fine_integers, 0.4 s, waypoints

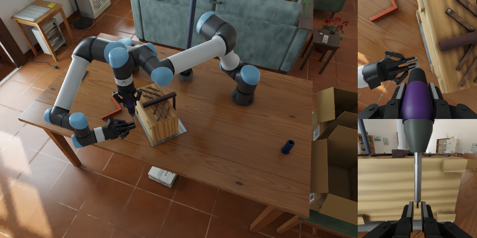R 591 -118 120, -70 71 -10, 71 70 0, 12. L 576 -100 299, 0 0 -100, -50 87 0, 35. Camera 1204 376 1169, -57 -20 -80, -34 94 0
59050,-11774,11958,-6597,-15764,-5927,1200,57553,-9955,29897,8153,-30324,23,3547

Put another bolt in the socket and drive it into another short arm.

55222,-23684,12534,-8341,-17290,-5400,1200,56132,-7373,39106,8156,-30323,6,2570
